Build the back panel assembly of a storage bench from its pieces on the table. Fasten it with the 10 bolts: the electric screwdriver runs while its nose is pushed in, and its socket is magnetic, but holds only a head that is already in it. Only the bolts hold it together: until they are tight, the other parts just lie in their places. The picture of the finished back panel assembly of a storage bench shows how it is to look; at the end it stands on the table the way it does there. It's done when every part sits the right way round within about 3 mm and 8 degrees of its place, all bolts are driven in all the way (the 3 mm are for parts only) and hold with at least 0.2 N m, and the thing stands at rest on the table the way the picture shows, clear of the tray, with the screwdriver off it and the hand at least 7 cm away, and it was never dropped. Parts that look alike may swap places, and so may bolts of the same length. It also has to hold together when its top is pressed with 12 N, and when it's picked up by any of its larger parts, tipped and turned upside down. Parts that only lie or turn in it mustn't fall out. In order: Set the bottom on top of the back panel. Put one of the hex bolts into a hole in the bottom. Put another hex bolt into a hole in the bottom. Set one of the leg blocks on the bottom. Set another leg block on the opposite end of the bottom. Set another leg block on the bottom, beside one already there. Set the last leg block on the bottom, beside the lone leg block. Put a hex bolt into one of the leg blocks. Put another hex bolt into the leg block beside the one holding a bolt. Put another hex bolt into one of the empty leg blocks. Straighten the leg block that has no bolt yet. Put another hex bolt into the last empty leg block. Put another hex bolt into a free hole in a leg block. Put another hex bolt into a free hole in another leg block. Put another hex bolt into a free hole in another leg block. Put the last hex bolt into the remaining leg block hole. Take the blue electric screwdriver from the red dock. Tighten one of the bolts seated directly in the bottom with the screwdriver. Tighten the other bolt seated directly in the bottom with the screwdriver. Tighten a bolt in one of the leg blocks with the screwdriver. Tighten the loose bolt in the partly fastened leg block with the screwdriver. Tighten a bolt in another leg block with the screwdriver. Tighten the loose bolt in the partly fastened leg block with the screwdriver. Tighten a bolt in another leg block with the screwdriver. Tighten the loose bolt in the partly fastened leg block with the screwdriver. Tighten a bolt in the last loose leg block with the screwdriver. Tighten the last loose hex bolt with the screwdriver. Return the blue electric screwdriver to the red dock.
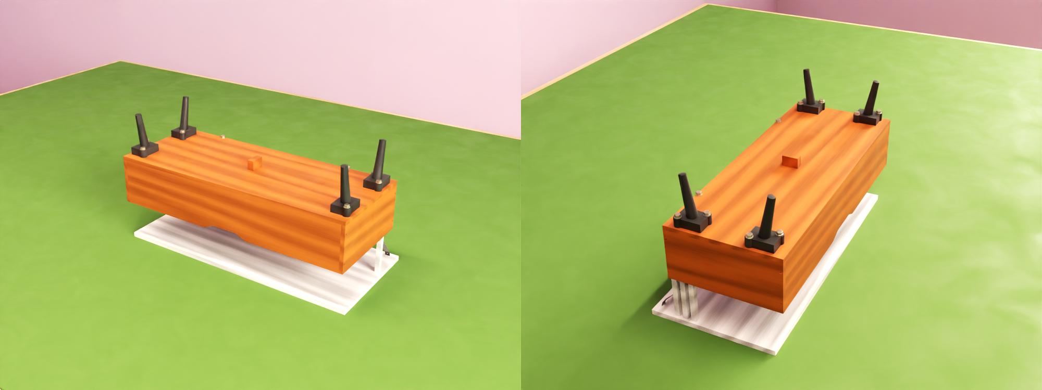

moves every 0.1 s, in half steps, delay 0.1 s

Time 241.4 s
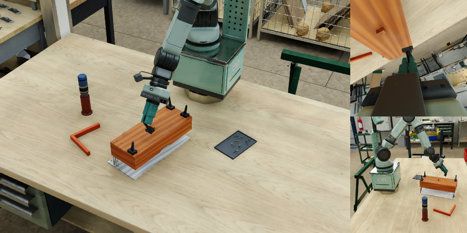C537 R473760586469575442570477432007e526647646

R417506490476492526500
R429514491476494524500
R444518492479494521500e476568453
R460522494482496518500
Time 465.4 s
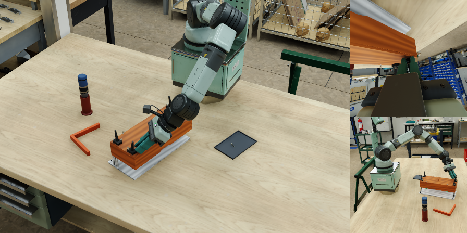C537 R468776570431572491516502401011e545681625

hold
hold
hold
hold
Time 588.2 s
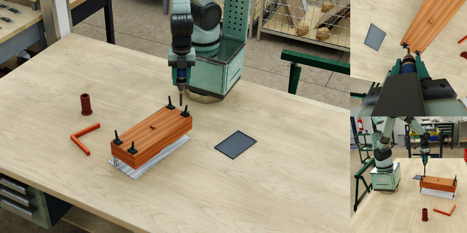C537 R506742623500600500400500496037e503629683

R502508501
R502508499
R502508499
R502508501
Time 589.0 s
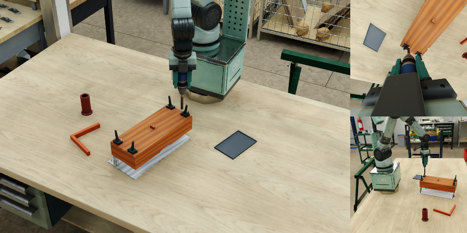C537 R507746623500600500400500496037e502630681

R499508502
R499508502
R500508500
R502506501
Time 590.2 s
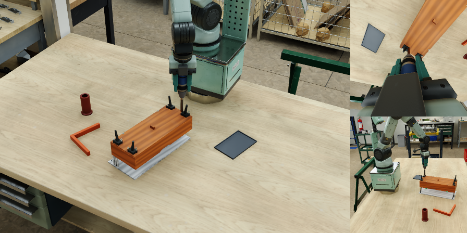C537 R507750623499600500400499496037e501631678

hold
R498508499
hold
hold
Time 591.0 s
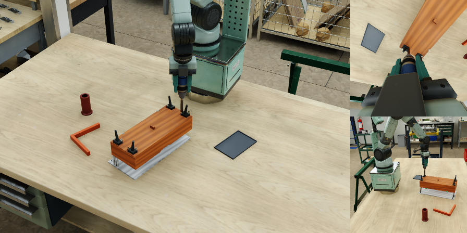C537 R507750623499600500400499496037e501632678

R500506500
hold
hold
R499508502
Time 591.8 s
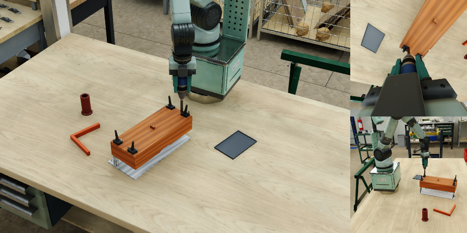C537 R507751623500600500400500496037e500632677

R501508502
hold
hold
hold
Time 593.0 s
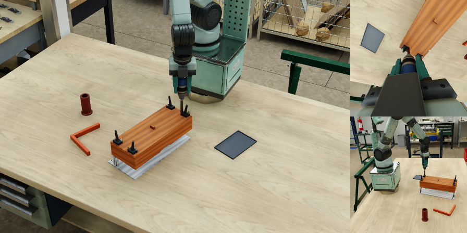C537 R507751623500600500400500496037e500632677

R502508501
hold
hold
R501508502
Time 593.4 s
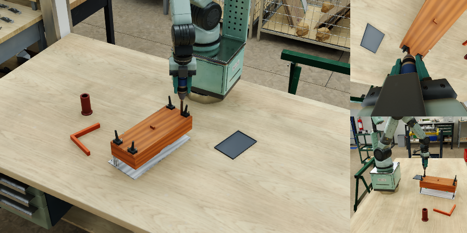C537 R507751623499600500400499496037e501632677

hold
R499508502
hold
hold
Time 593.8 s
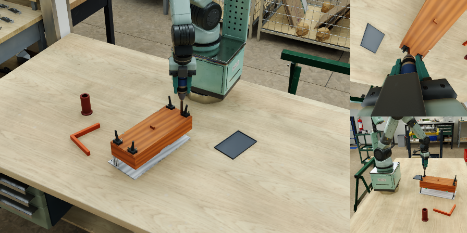C537 R507752623500600500400500496037e500632677

hold
hold
hold
hold
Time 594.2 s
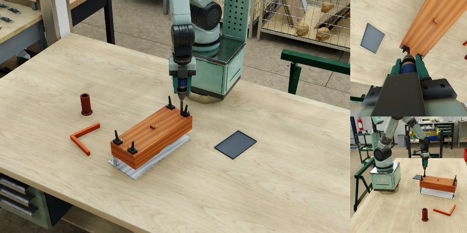C537 R507752623500600500400500496037e500632677

hold
hold
hold
hold
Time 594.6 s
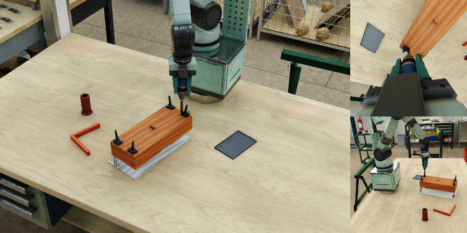C537 R507752623500600500400500495037e500632677

hold
hold
hold
hold
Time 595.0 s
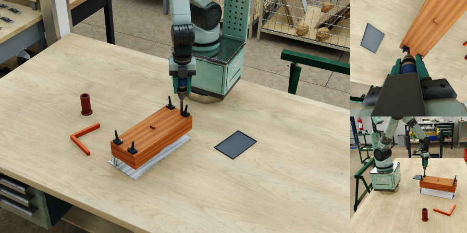C537 R507752623500600500400500496037e500632677

hold
hold
hold
hold
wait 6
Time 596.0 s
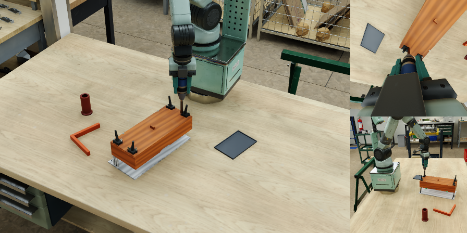C537 R507752623500600500400500496037e500632677

hold
hold
R500502500
R497496497504500499500
R495498488512500495500
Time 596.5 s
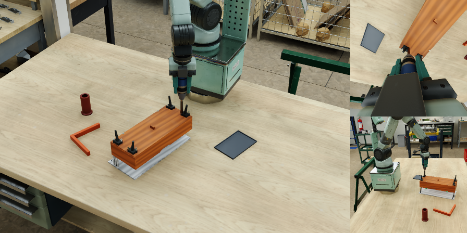C537 R507751623500600500400500496037e500632677

R493502481518500495500
R493504475525500493500
R492504471529500492500e457552441
R492506471530500490500
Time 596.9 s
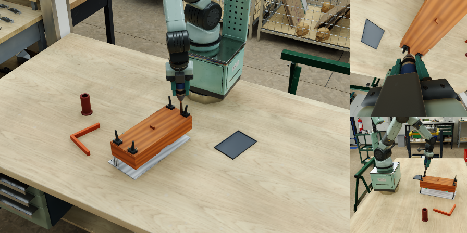C537 R505751619505598517400506496037e495638670

R490508470530500490500
R492508472529500492500
R491508474525500493500
R494500484516500496500
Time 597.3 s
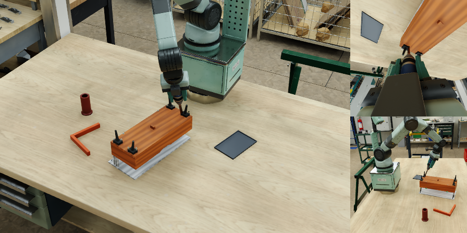C537 R503753613512591540401514499037e487651656

R496492493509500498500
R495482494
R493476496
R495464496498500499500
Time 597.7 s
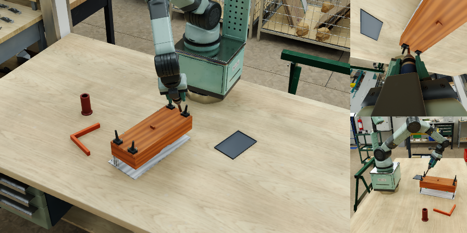C537 R502751611513588545401515499037e486655652

R501454498493500502500
R510444503484498506500
R516438511475498507500
R525440520471498508500
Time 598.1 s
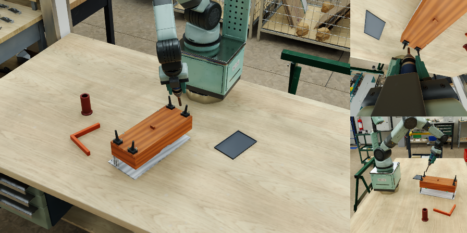C537 R503741611511592537401512497037e489648658

R533452529470498510500
R540472539469500512500
R541494546470500510500
R534514541474500509500
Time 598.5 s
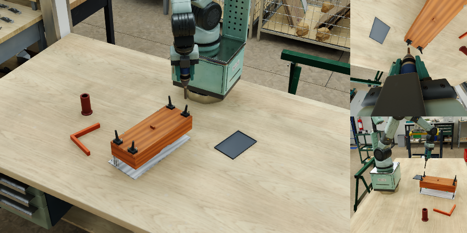C537 R511733618503599515400504495037e501633675

R522526530479502508500
R512526516484502506500
R505522506489502503500
R502512501493500502500
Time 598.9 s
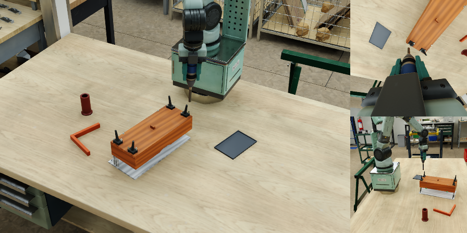C537 R515738623498600500400498495037e510627685

hold
R500498500
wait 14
R500500500
R500504500
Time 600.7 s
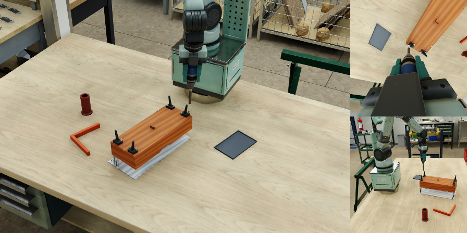C537 R515739623497600498400497495037e511627685

R501508498
R501510498
R498508499
R498508499
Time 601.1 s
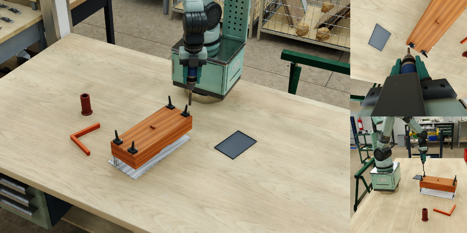C537 R515741623497600498400497495037e510627684

R498508499
R500508500
R500508500
R498508499
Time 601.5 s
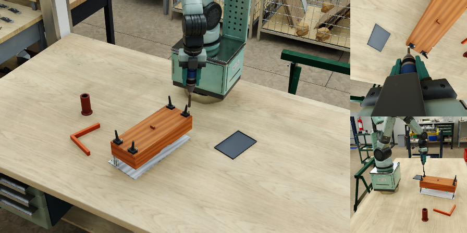C537 R515743623497600498400497495037e509628682

R498508499
R498508499
R498508499
R500510500
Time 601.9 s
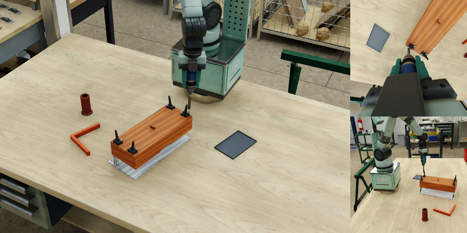C537 R514745623497600498400497495037e508629681

R500510500
R499510502
R502508501
R502504501
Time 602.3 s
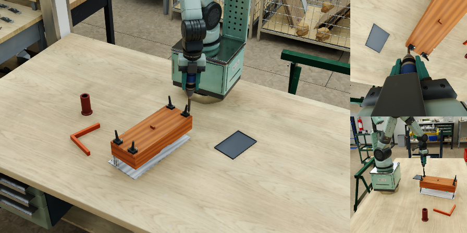C537 R514748623497600498400497495037e507629679

R500502500
R500504500
R500506500
R500506500
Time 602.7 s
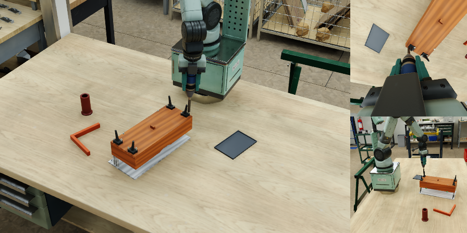C537 R514749623497600498400497495037e507630678

R500508500e487506494
R500510500
R499510502
hold
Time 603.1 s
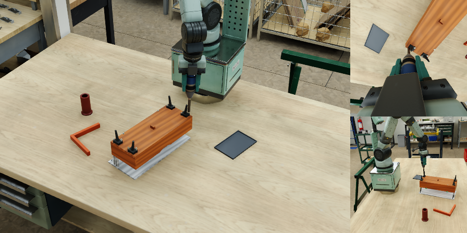C537 R514750623496600498400496495037e505630677

hold
R500506500
hold
hold
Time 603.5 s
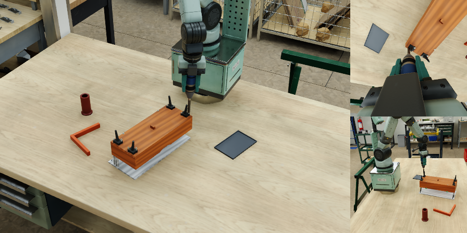C537 R514750623497600498400497495037e505631677

hold
R502506501
hold
hold
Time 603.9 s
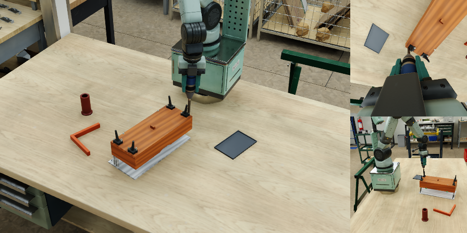C537 R514750623497600498400497495037e505631677

hold
hold
R500506500
hold
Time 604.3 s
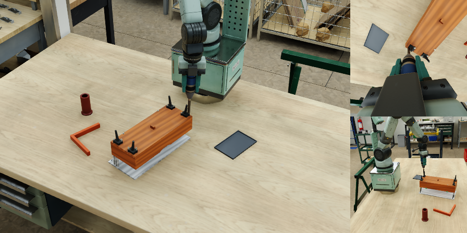C537 R514750623496600498400496495037e505631677

R502508501
hold
hold
R500506500
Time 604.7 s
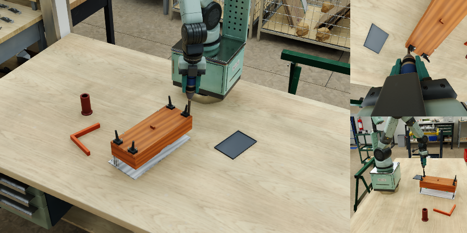C537 R514751623496600498400496495037e505631677

hold
hold
R502506501
hold
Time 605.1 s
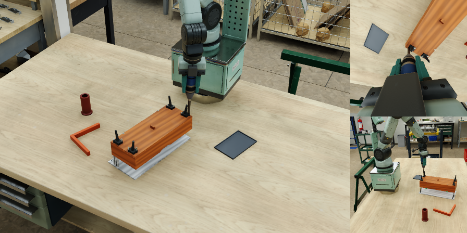C537 R514751623497600498400496495037e505631677

R500508500
hold
R500506500
hold
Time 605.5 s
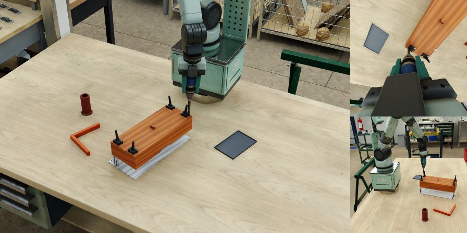C537 R514751623497600498400496495037e505631676

hold
hold
hold
R500508500
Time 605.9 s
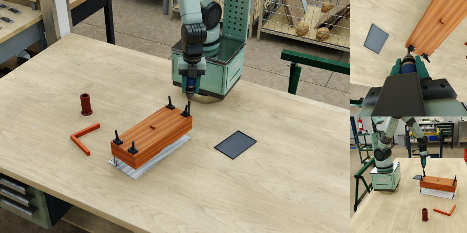C537 R514751623497600498400496495037e505631676

hold
hold
R500498500
hold
